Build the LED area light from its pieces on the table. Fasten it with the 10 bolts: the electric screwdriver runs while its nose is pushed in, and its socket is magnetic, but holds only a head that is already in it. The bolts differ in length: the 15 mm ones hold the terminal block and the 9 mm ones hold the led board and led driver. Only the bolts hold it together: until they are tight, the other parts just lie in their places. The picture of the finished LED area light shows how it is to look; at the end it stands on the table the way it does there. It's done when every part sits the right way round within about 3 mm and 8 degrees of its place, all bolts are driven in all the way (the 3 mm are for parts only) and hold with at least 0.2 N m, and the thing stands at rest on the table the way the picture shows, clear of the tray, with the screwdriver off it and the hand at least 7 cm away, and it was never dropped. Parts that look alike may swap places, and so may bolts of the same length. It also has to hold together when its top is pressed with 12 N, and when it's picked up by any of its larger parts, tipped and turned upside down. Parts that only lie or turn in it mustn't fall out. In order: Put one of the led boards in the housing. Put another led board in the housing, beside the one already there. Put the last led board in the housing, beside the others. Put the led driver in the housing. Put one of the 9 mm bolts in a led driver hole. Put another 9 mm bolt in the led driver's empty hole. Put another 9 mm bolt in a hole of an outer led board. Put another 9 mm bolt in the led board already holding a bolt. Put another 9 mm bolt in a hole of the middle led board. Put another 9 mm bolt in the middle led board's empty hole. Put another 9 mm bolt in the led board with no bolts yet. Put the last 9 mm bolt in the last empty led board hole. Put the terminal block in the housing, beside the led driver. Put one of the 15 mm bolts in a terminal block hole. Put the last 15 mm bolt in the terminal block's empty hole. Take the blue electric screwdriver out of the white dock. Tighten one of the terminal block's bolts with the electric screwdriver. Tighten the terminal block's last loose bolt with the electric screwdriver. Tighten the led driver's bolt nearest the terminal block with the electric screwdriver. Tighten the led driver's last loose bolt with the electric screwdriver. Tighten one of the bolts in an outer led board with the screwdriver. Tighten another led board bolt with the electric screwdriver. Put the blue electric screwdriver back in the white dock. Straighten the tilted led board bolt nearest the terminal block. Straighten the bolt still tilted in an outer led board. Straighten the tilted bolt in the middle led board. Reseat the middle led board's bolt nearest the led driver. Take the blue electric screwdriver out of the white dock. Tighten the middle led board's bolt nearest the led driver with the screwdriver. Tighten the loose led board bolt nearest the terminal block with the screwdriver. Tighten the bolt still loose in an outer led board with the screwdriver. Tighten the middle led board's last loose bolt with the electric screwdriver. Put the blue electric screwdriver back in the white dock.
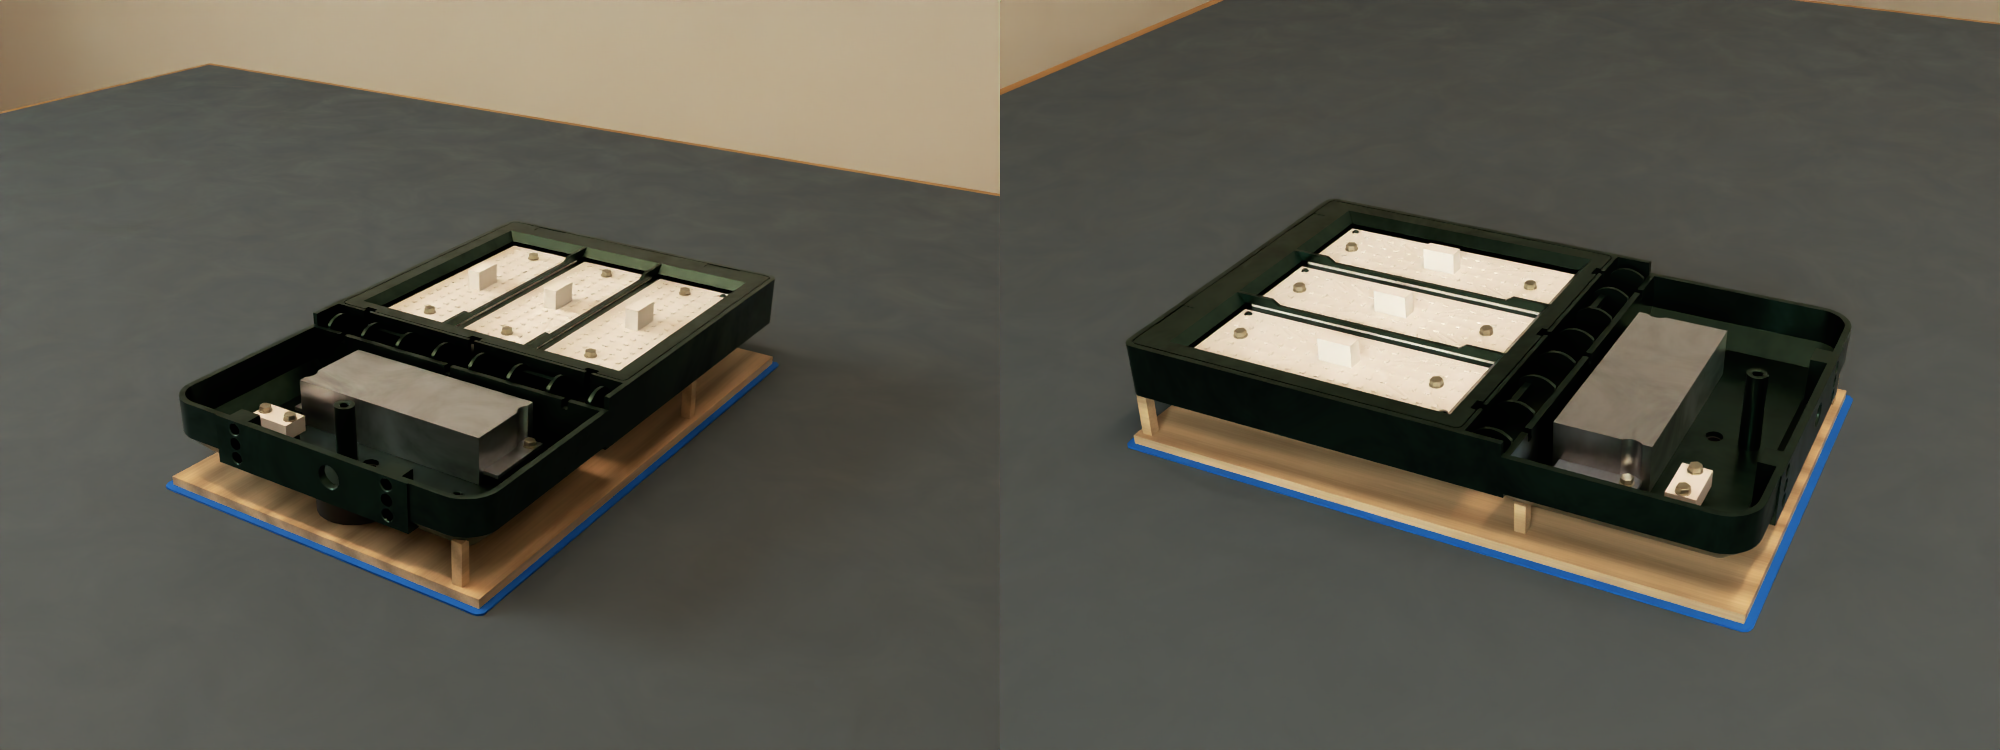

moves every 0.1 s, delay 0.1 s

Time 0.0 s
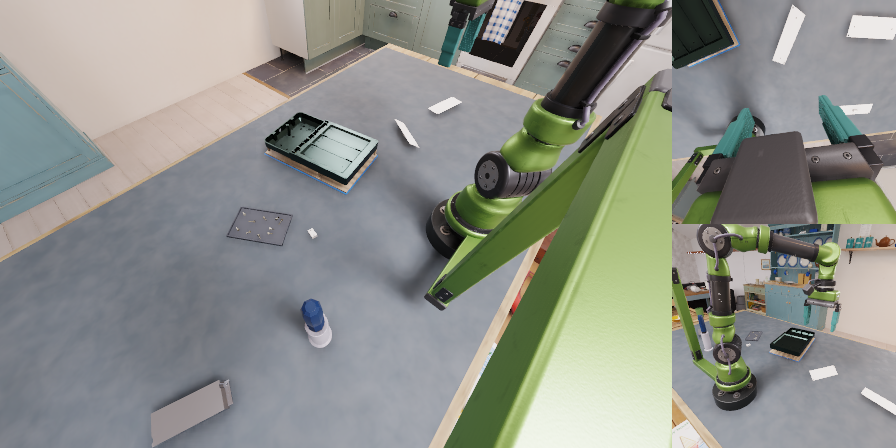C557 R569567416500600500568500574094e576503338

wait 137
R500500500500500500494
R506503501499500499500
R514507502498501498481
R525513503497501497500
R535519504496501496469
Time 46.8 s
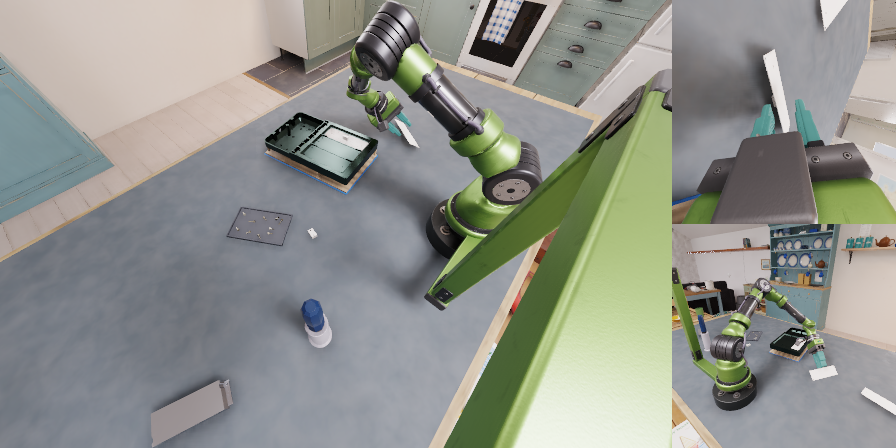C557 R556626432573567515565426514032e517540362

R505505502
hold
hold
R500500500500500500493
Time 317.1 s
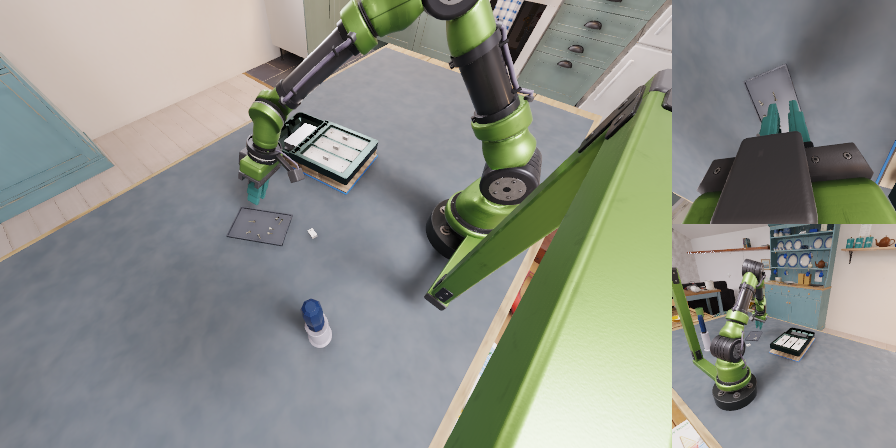C557 R447618350465593489529522593016e532521356

R484505473510471507500
R485507473510471507500
R487511475510474507500
R491515480508479506500
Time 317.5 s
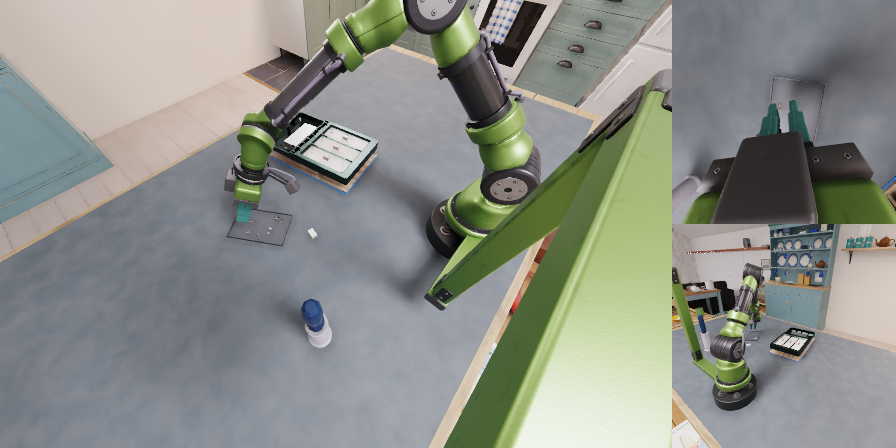C557 R440621339461591487485508599016e527525355

R495517489505488504500
R498514496502495502500
R500508499
hold
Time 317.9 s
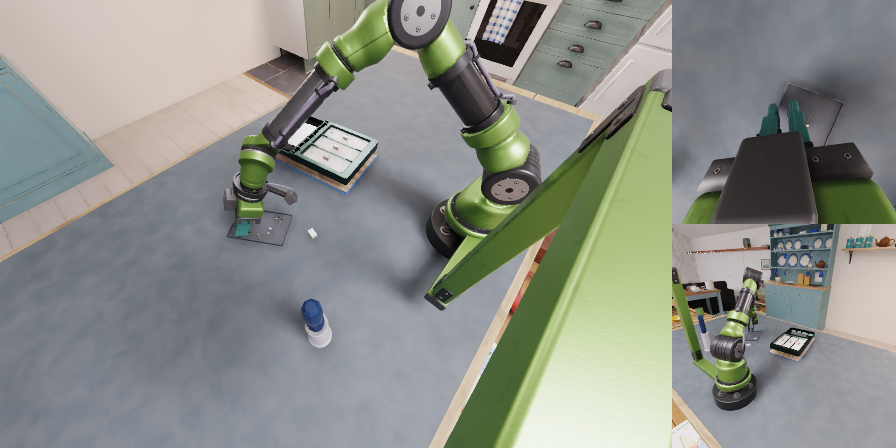C557 R438628335458590486469500595016e523528354

hold
hold
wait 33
R500502500
R502506501
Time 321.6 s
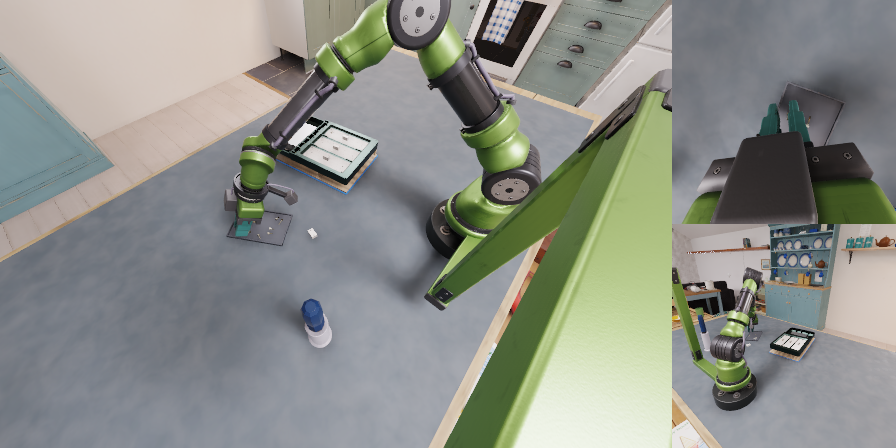C557 R438628335458590486469500595016e522529354

R504509502
R502510502
R500508501
hold
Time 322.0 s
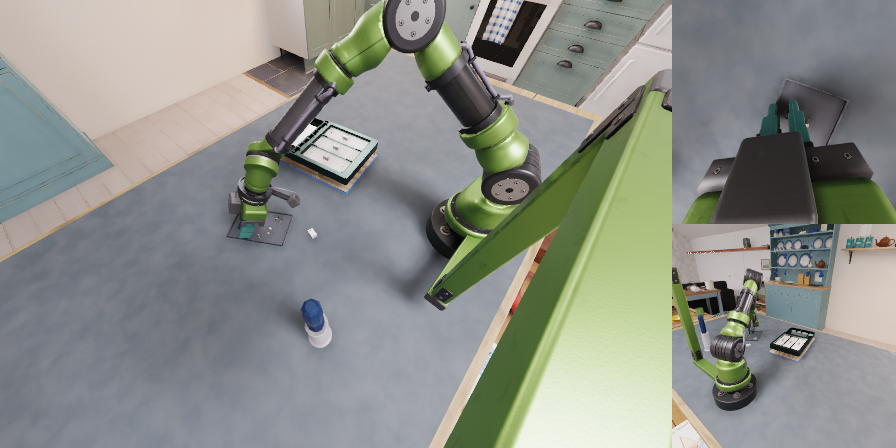C557 R439632335458590486469500595016e522530355

hold
R500501500500500500494
hold
R500501500500500500494
R500501500500500500496
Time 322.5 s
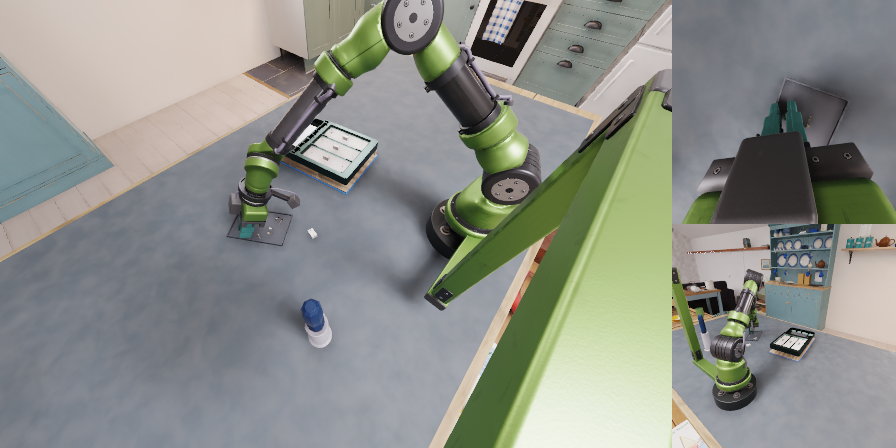C557 R439632335458590486469500595010e521530355

hold
hold
R500500499500500500497
R500500499500500500497
R500500500
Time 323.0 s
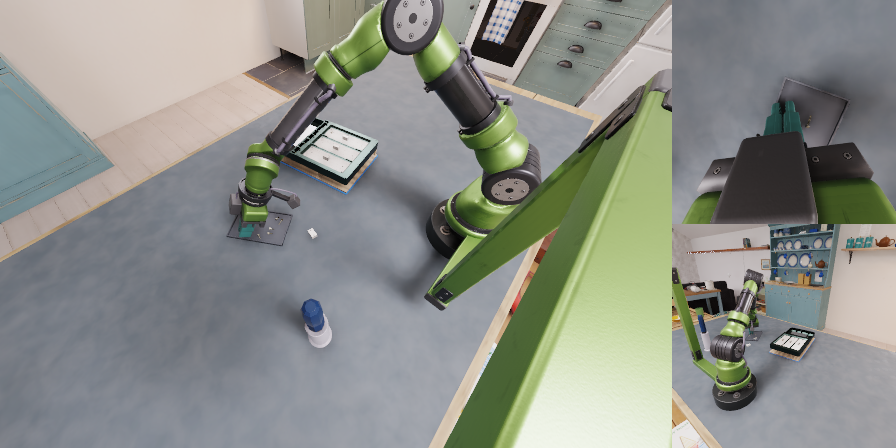C557 R439632335458590486469500595007e521530355

hold
hold
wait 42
R500499500
R500491501
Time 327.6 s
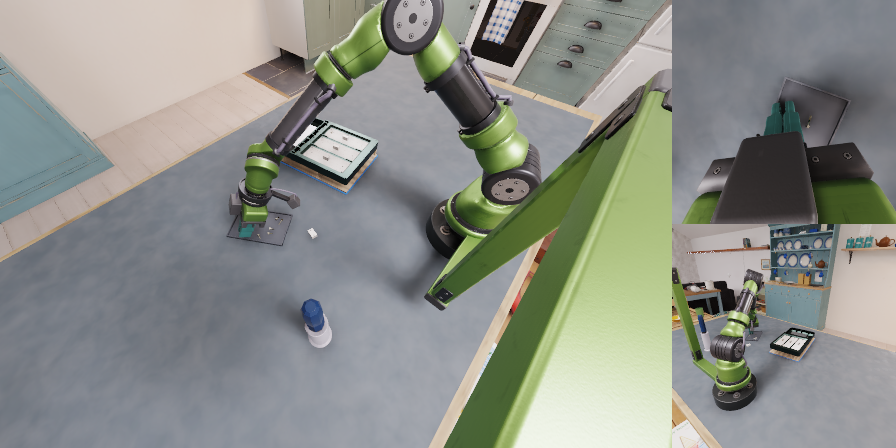C557 R439632335458590486469500595006e521530355

R500482503500501500500
R503474510499506497500e513488504
R507471518498513494500
R510476528496521492500
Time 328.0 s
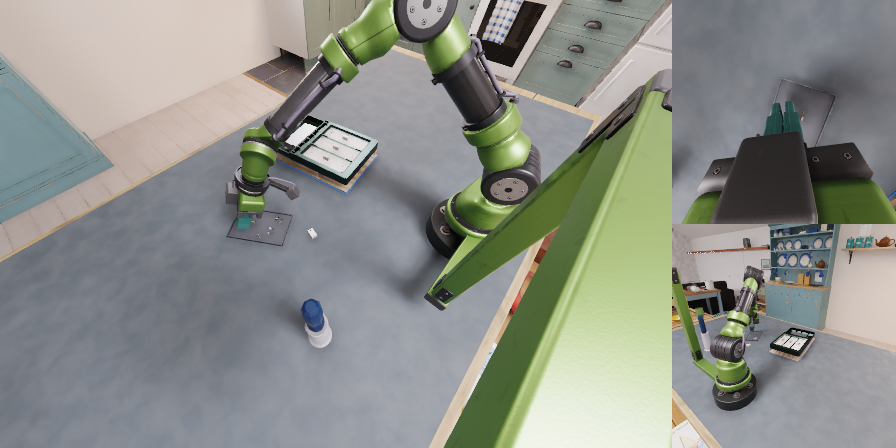C557 R440622339461591489478503598006e526525355

R511485536496527490500
R511491540497530490500
R510492539497530490500
R511492540498531491500
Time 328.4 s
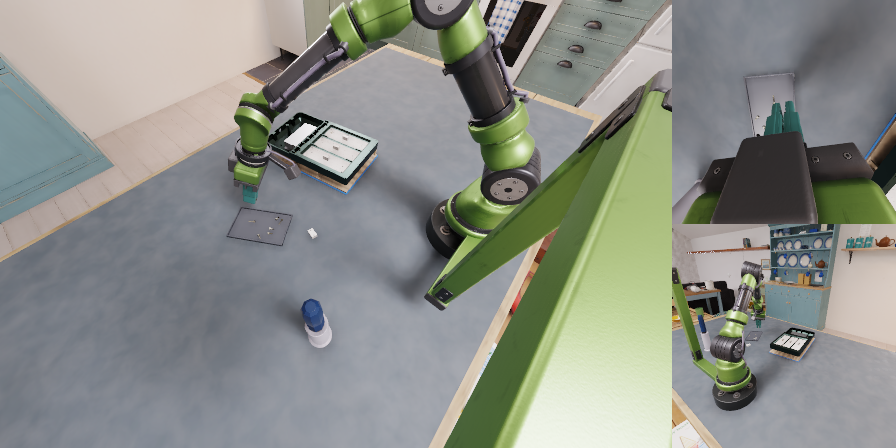C557 R445617355471596498521509597006e529523354

R512494542499531492500
R512495542500531493500
R513495540501531493500
R514494538502531494500
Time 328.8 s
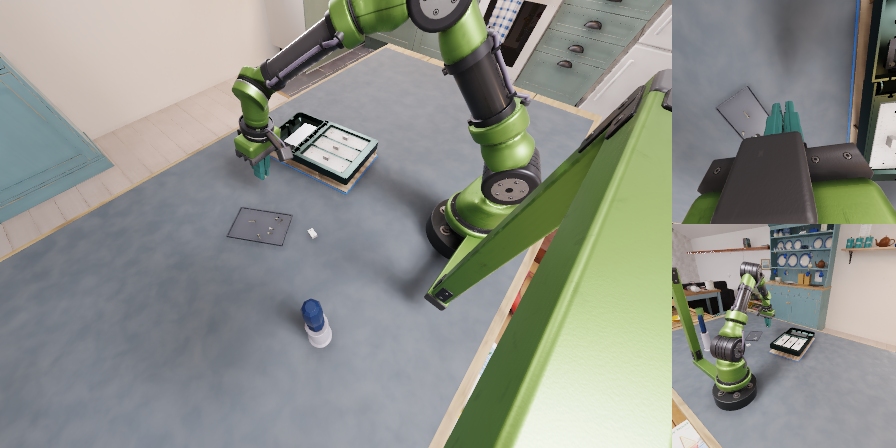C557 R450614371482598506559506581006e529523354

R514494538503531495500
R514495538504531495500
R514497539505531496500
R515498538506531497500
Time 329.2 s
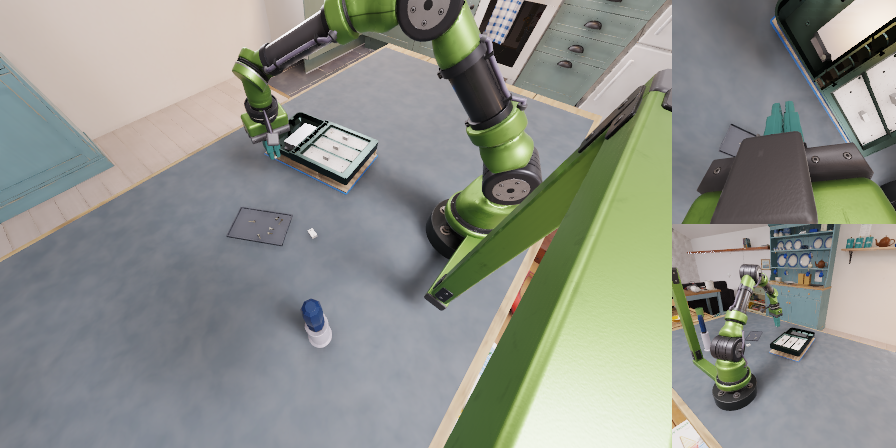C557 R456612387495599516589497545006e527524353

R516498538507531498500
R516499537508531499500
R516499536508531499500
R515500535509531500500
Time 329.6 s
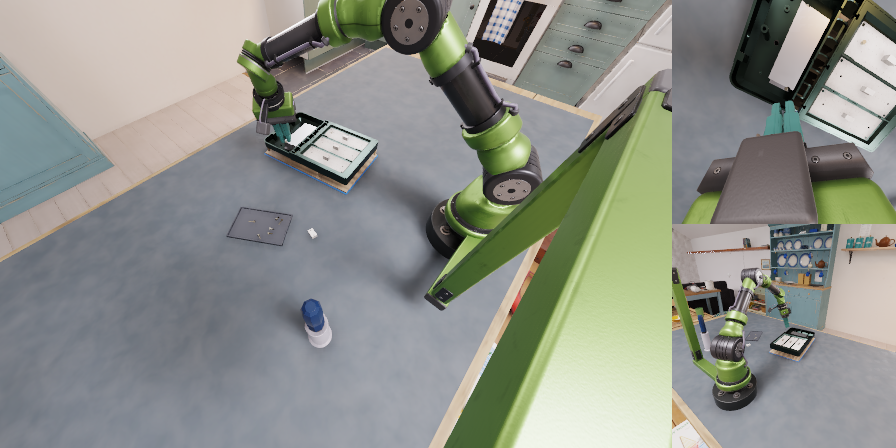C557 R464611405510596526599492494006e522529354

R514500535510530500500
R513501534511528501500
R512503532511526501500
R508511523508518501500
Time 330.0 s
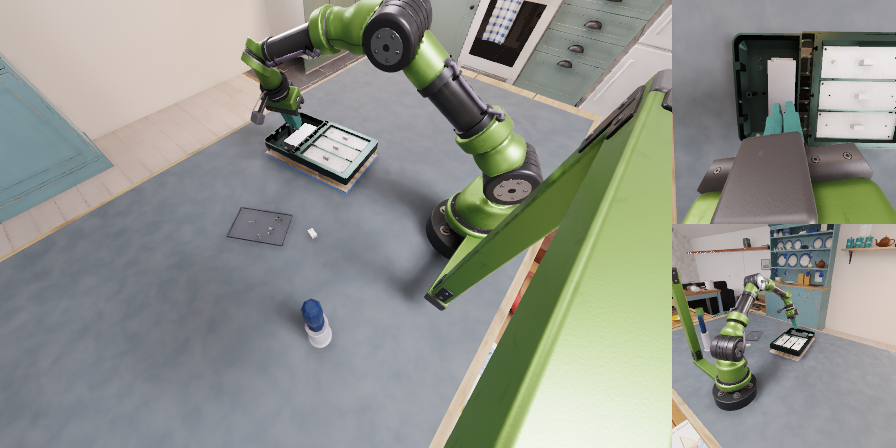C557 R470612418520592533590496456006e519534355

R505520513505510501500
R502519506
R500513501501501500500
R499509500
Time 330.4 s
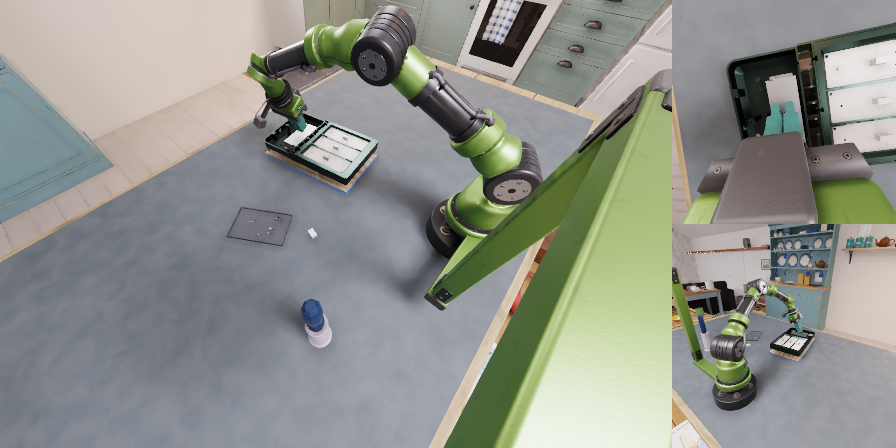C557 R472619423525590536583500444006e515540357

R500506500500500500507
R500503500
hold
hold
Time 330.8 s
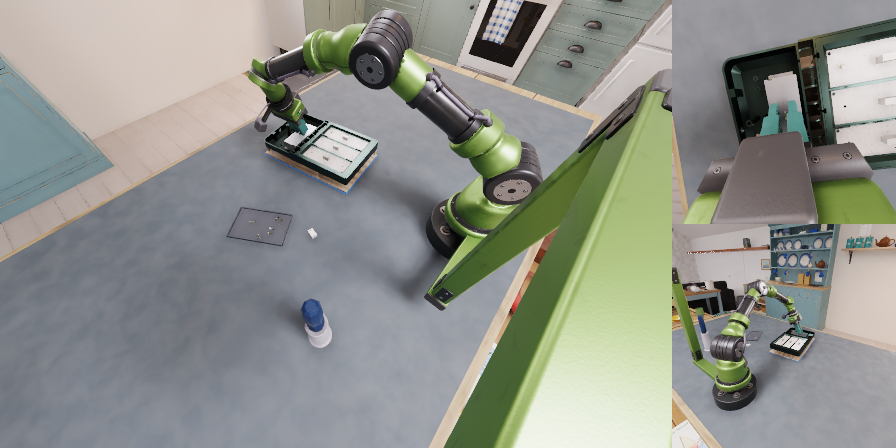C557 R472621423525590536583500444013e514541357

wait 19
R500500500502500499500
R500499500507500495500
R500497500514500491500
R498495500520500487500
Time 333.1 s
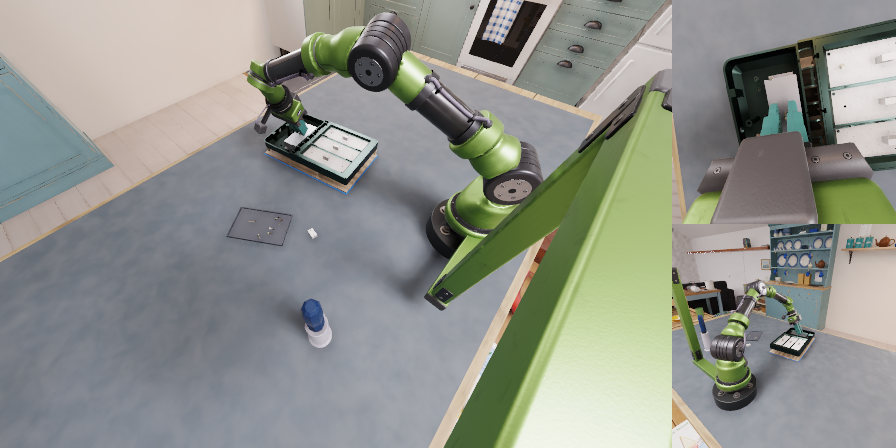C557 R472621423528587540583500444013e513542356

R498495499524500484500
R499496498526500483500
R499497498525500484500
R498499498522500486500
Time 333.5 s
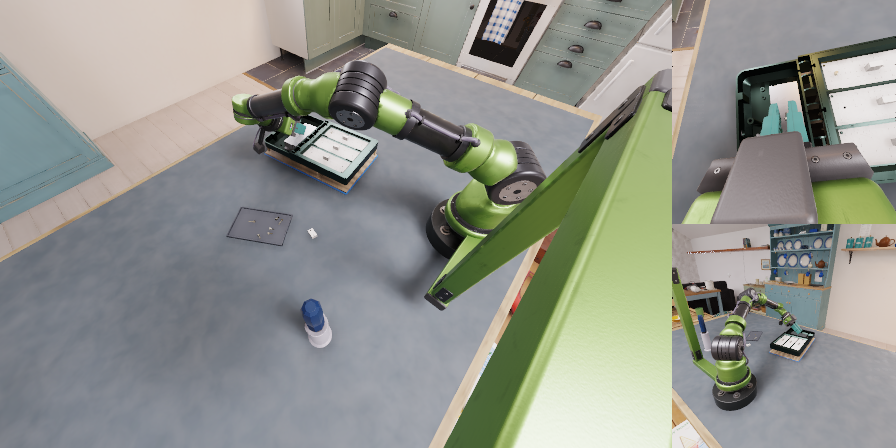C557 R471619423544562565583500444013e505554345

R498500499516500489500
R500500499510500493500
R500500499506500497500
R500501499504500498500
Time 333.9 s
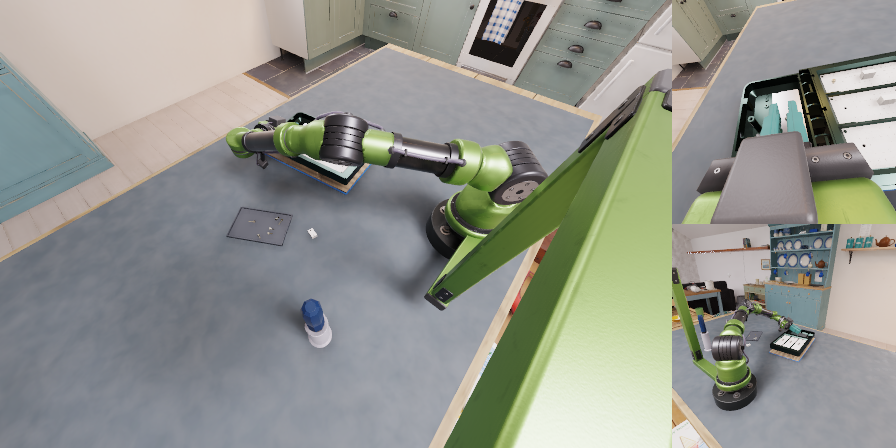C557 R471618422553536577583500444013e500567339

R500501500503500498500
R500501500502500498500
R500501500502500498487
hold
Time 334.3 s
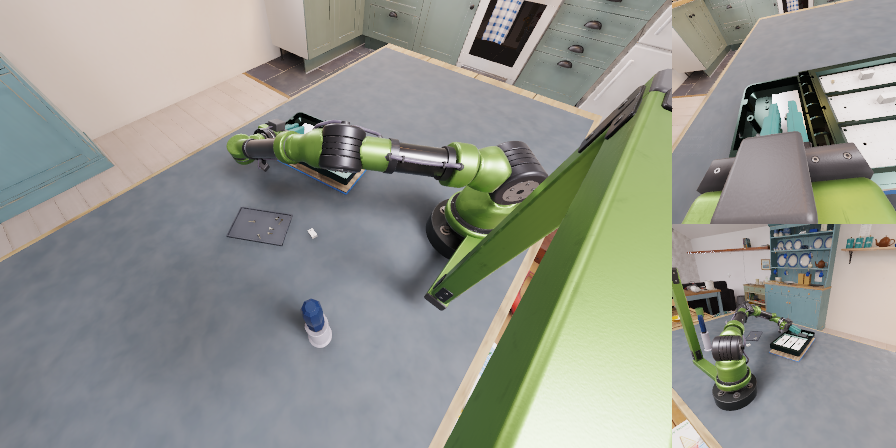C557 R471619422554530579583500444013e500571338

hold
hold
hold
hold
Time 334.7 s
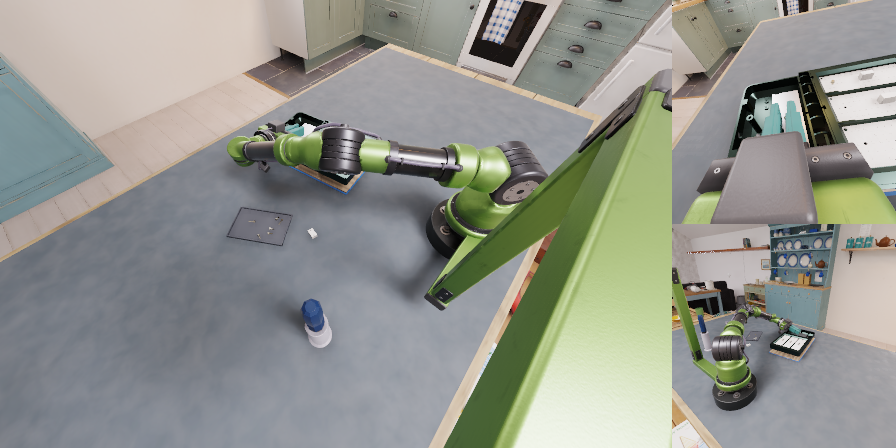C557 R471619422554529579583500444006e500571338

hold
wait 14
R501496501495500503500
R501492501490500507500e506469506
R501489502483500511500
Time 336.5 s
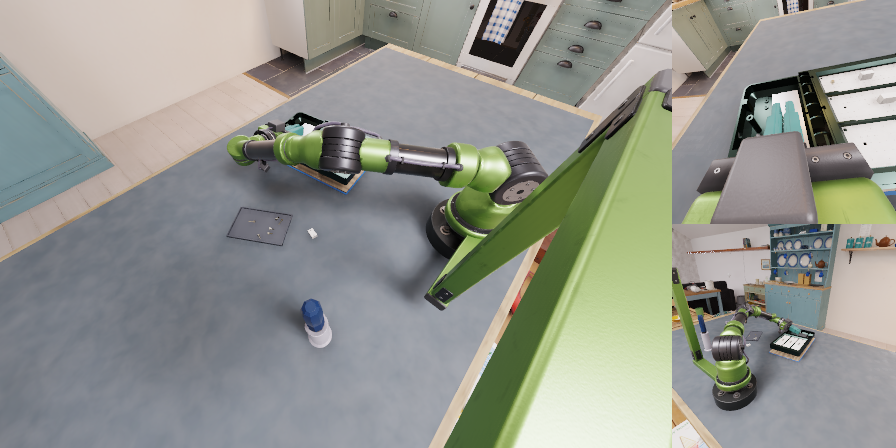C557 R471618422553532578583500444006e500569339

R502488501477500514500
R508488499474496511500
R515490496473491504500
R521492494474485498500
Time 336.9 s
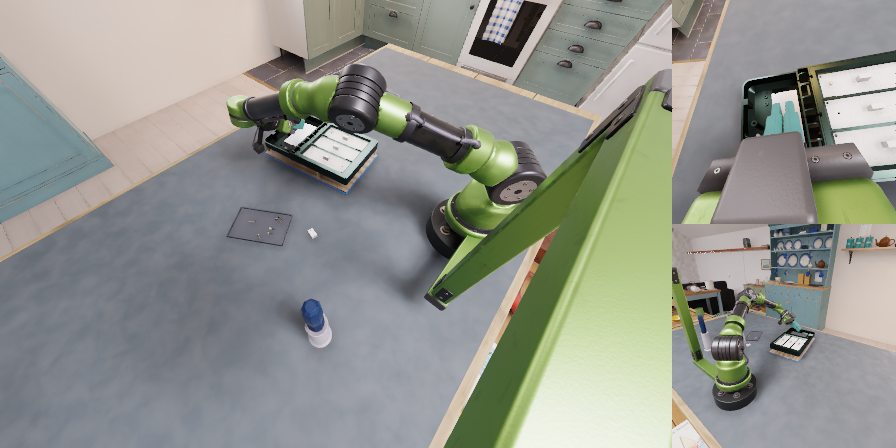C557 R472613422544563565584497446006e507549344

R525493493476482495500
R526494492478479495500
R527495492479478495500
R527496492479476496500
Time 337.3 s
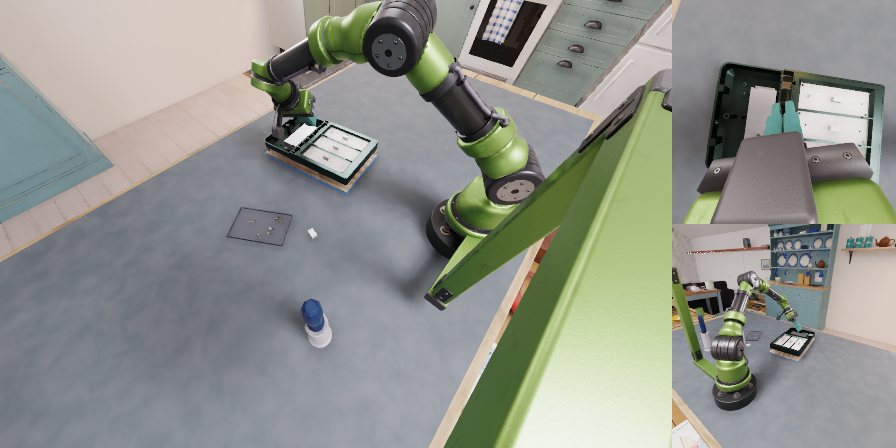C557 R482610419532582548594478474006e520530349

R527498492480476497500
R527500492481475498500
R527502491481475499500
R528503490482475500500
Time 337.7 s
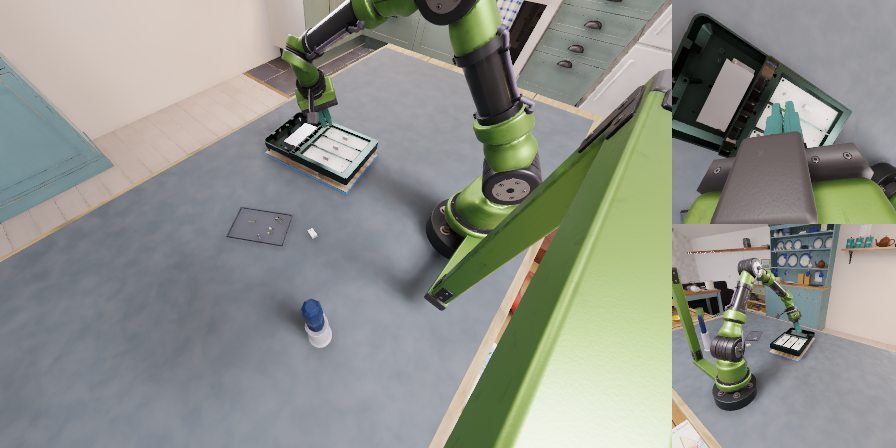C557 R494609416521592532595473517006e534519354

R528504490482474501500
R528505490483473503500
R527506489484473504500
R525507489486474505500
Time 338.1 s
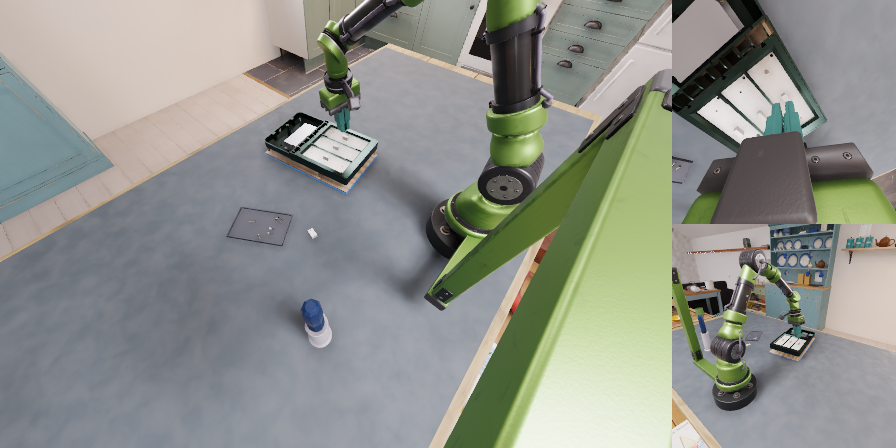C557 R506611411509599512581485557006e547513358

R523509491488477506500
R517512494492484505500
R509514497496491502500
R503510499
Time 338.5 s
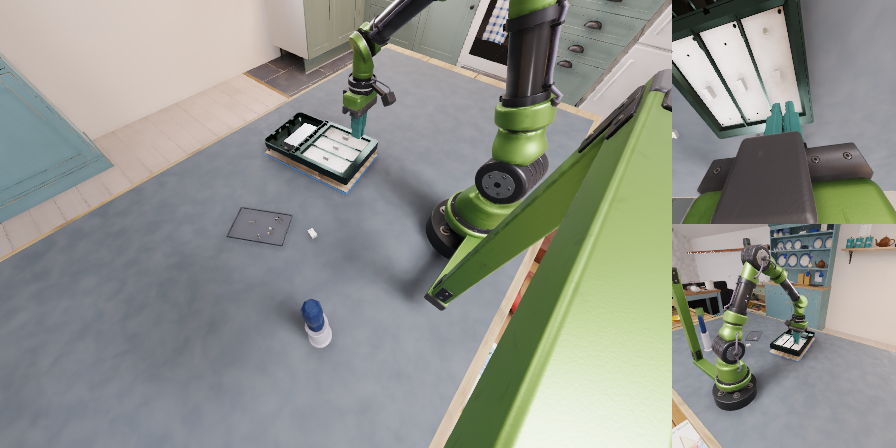C557 R515615407499600497559503581006e555511361

R501504500
hold
hold
R500500501
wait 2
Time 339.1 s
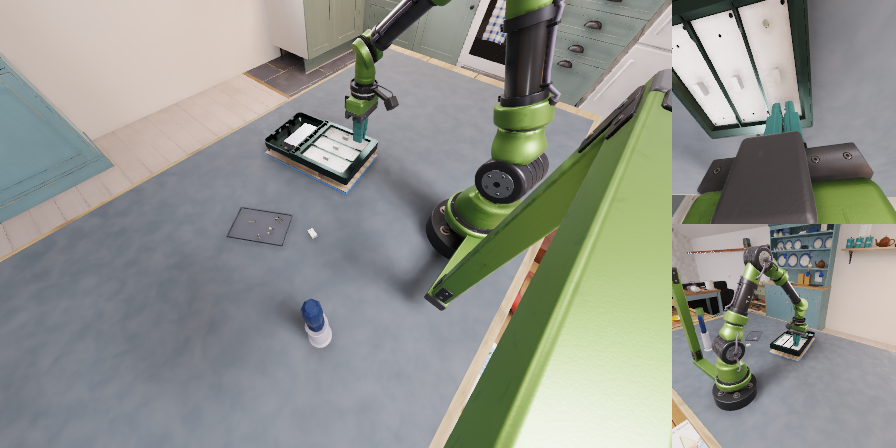C557 R516618407500600496556504583006e555512362

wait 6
R499502500
R499504500
R499505500
R500505500
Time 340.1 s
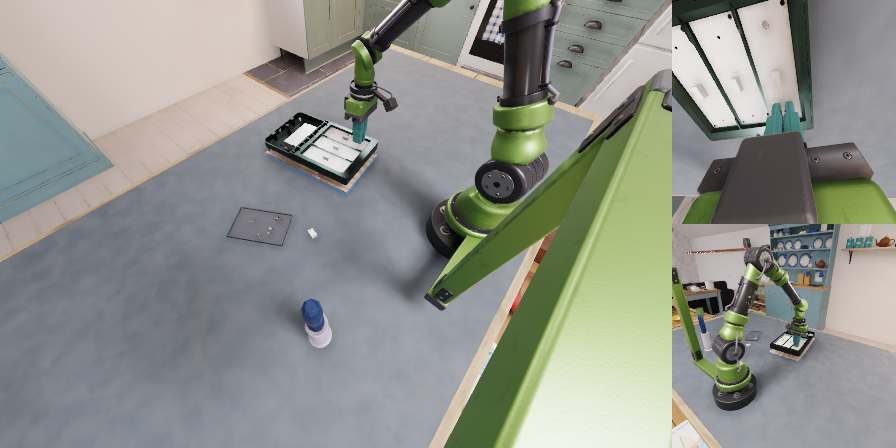C557 R515619407500600496556504583006e554512363

R500504500
hold
R500501500
R500502500
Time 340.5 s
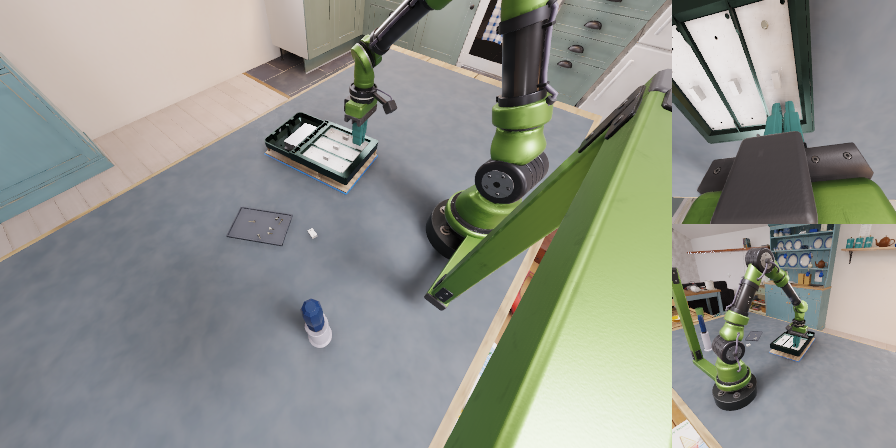C557 R515620407500600496556504583006e554512364

hold
R500503500
R500505499
R500500500
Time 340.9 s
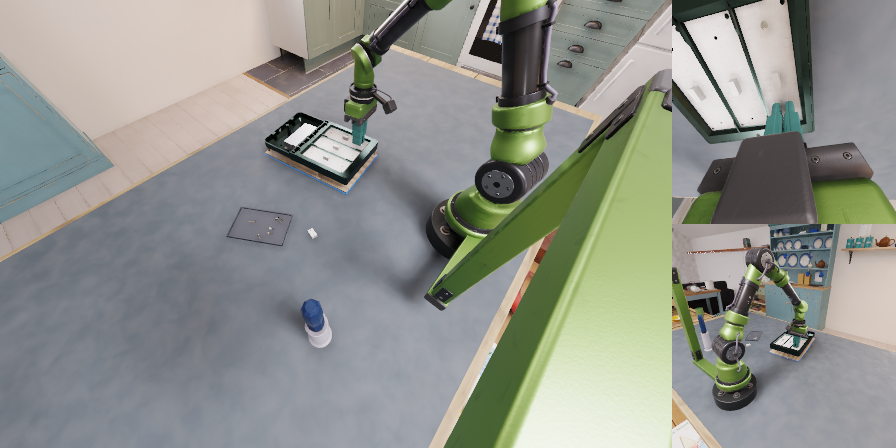C557 R515620407500600496556504583006e554513364

hold
hold
hold
hold
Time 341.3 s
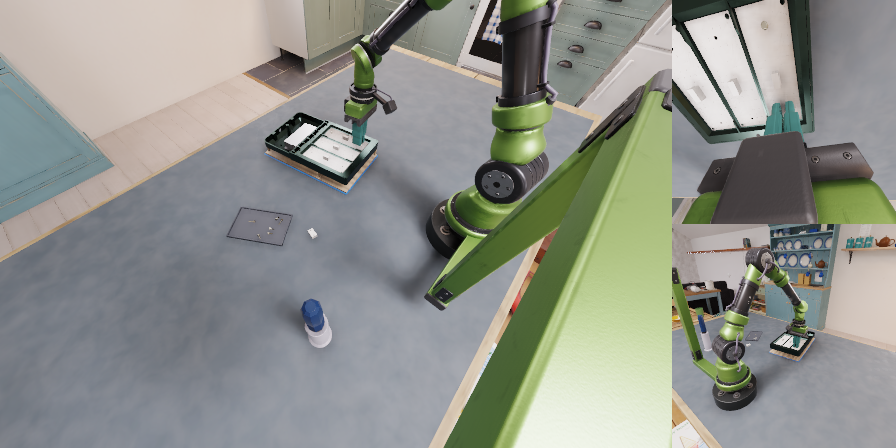C557 R515620407500600496556504583006e554513364

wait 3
R500500499
R500501499
hold
R501501500
hold
R501500502
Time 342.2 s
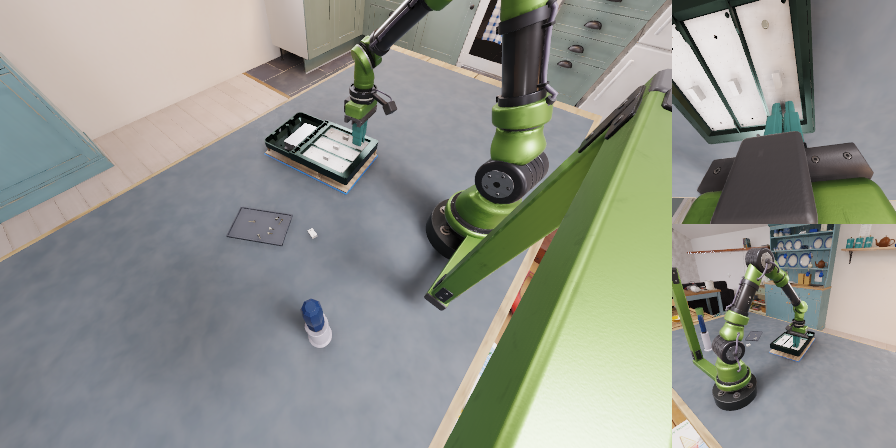C557 R515620407500600496556504583006e554513364

hold
R500500502
hold
R500499501
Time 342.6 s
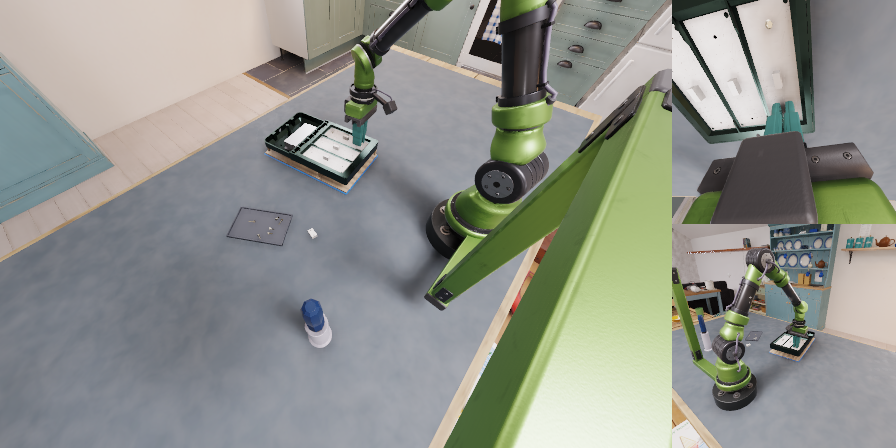C557 R515620407500600495556504583006e554513364

hold
R499499500
R500500499
hold
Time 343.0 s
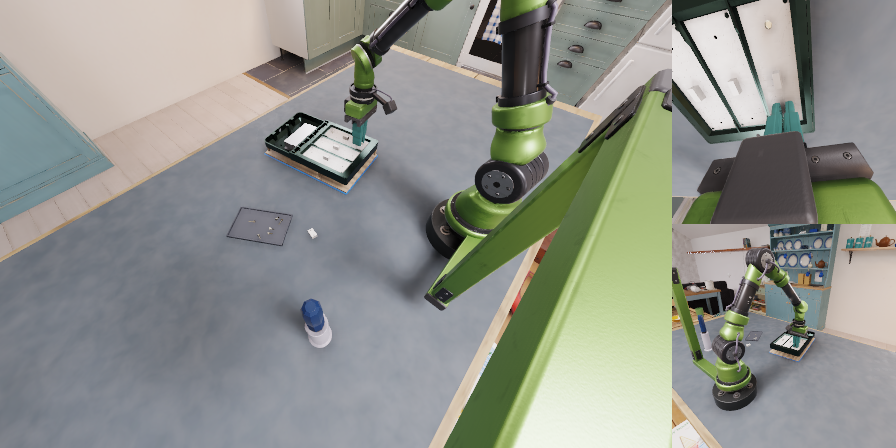C557 R515620407500600496556504583006e554513364

R501501500
hold
hold
R500502500
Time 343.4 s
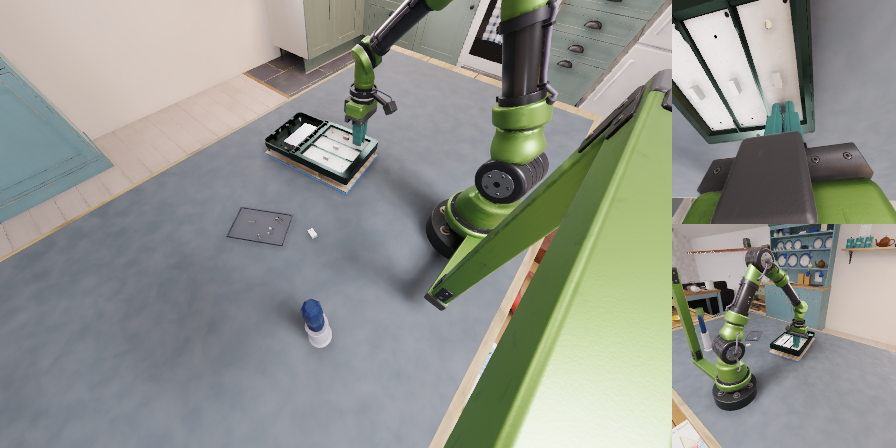C557 R516620407499600496556504583006e554513364

R500503500
R500503500
hold
R500501501
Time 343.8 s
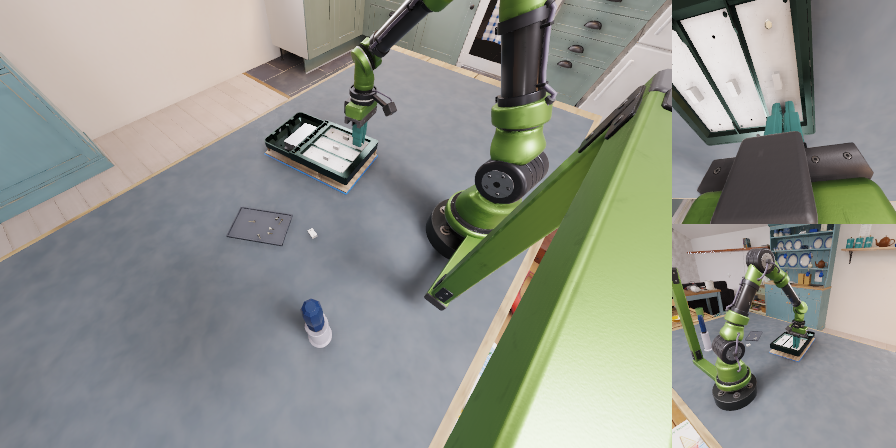C557 R516621407500600496556504583006e553513364

hold
hold
hold
hold
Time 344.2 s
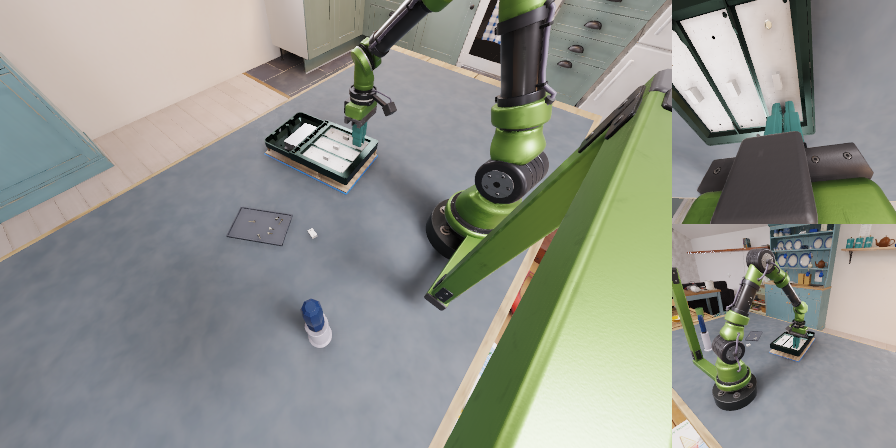C557 R515621407500600496556504583006e553513364

hold
R500501500
R500500499
hold
R501500500
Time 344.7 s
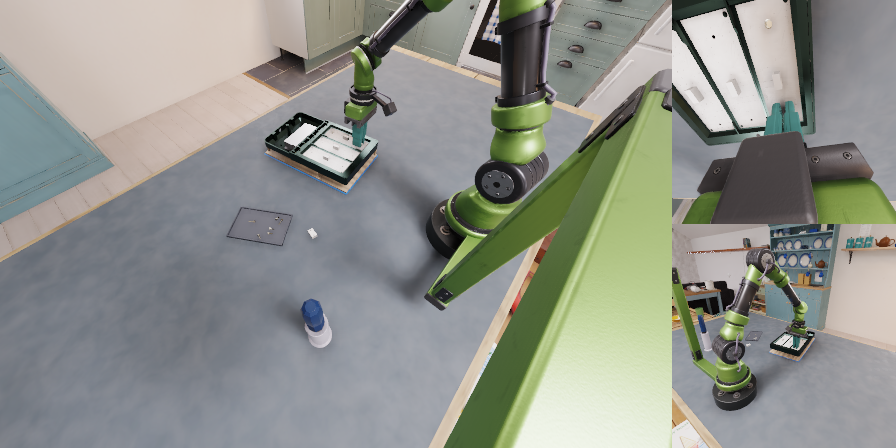C557 R515621407500600496556504583006e553513364

R501501501
R499501501
hold
hold
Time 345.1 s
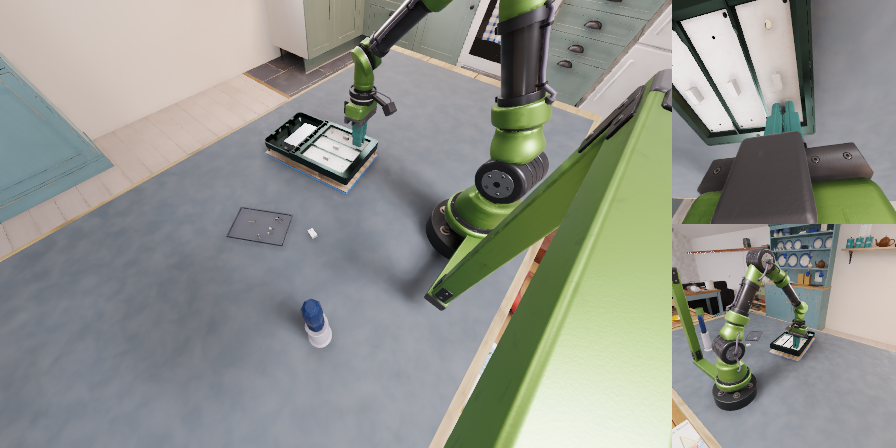C557 R515621407500600496556504583006e553513364

R500501500
R500501501
hold
R499501500
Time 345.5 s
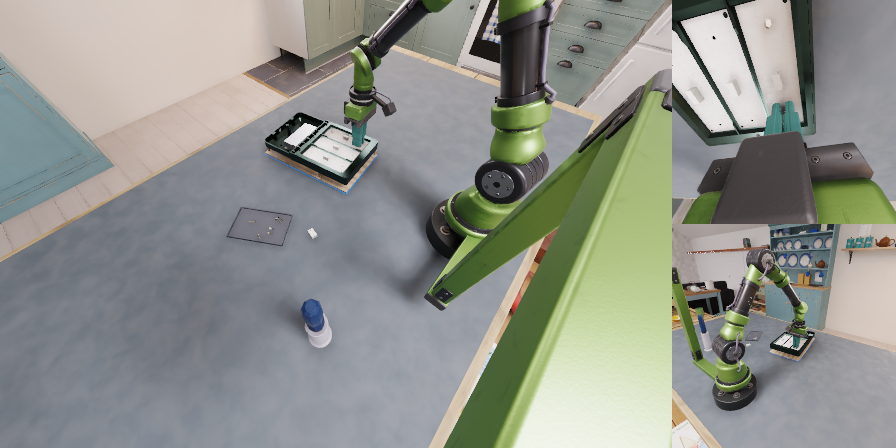C557 R515621407500600496556504583006e553513364

hold
hold
R500501500
R500500501
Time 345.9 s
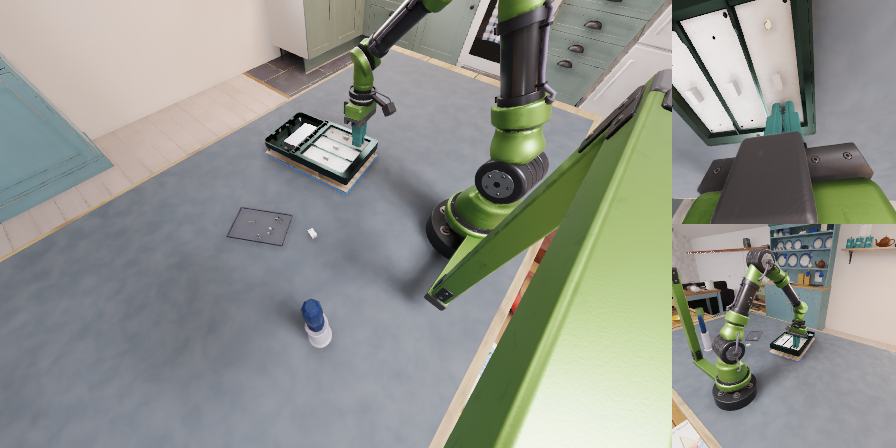C557 R515621407500600496556504583006e553513364

R501499501500500501514
R501499501500500501504
hold
R500500500
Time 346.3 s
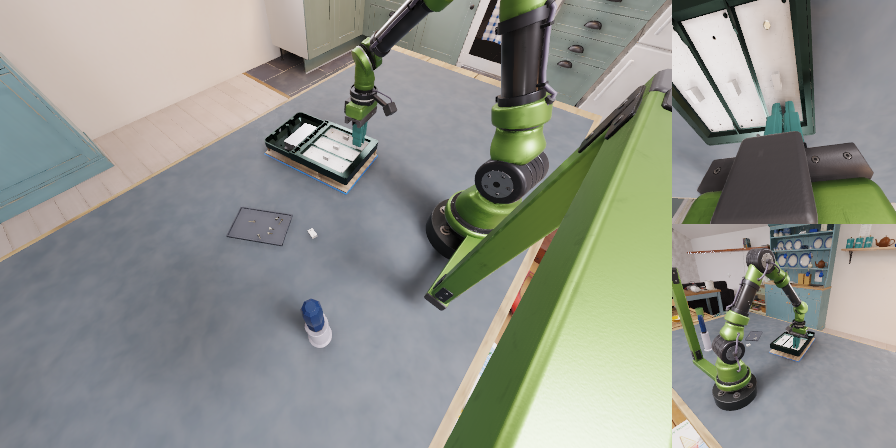C557 R515621407499600496556504583006e554513364

hold
hold
hold
hold
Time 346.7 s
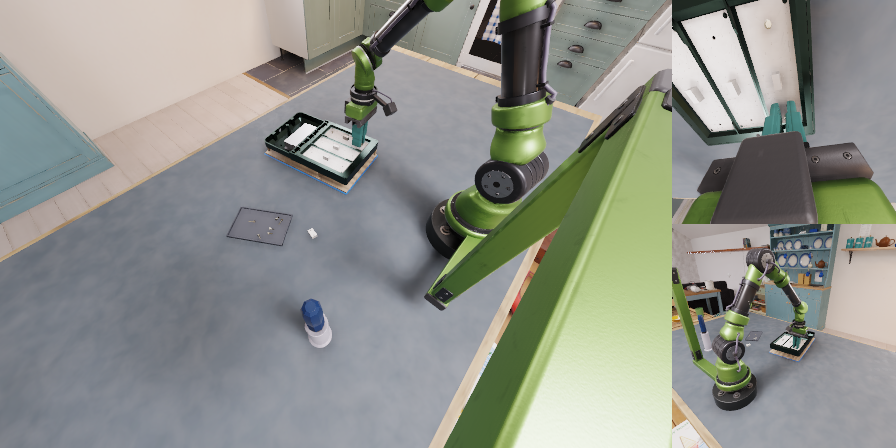C557 R515621407499600496556504583010e554513364

hold
hold
hold
hold
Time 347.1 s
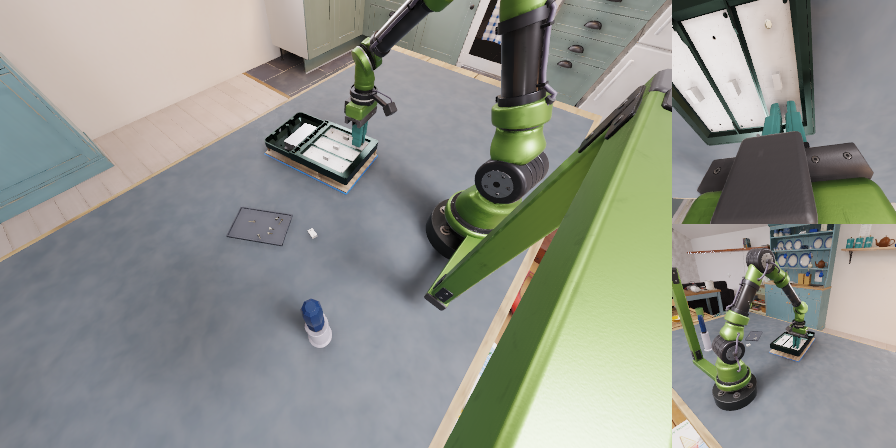C557 R515621407499600496556504583010e554513364

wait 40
R500498500
R500492500
R500486500500499500500
R499481499500498499500
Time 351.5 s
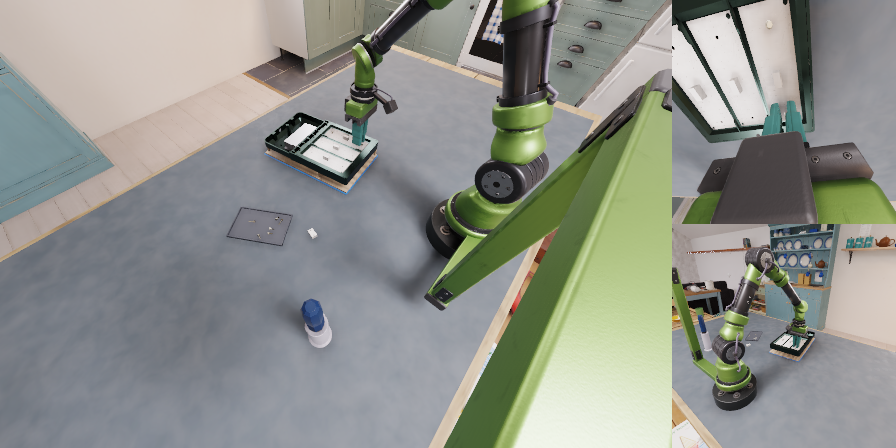C557 R515618407499600496556504583010e555512363

R494482494499493499504
R484490484497483499500
R476497475495475499503
R473500469494471499500
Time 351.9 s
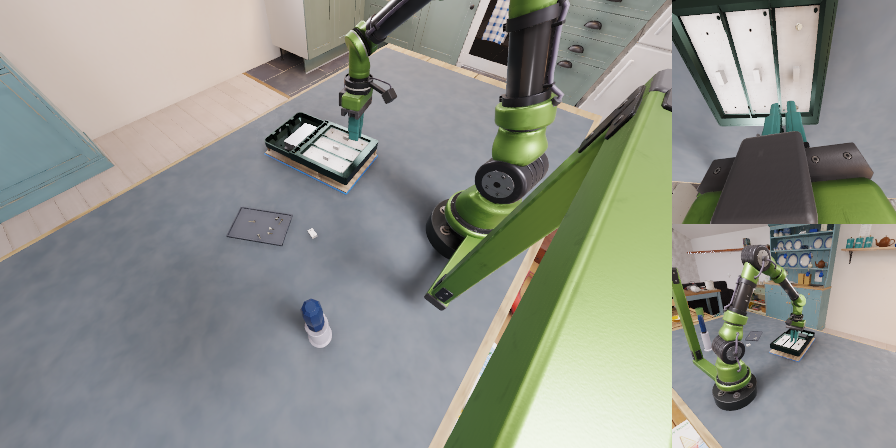C557 R511613403501600493541506591010e555511361

R473500467493469499500
R473500468493469500500
R473500468492469501500
R473500468492470502500
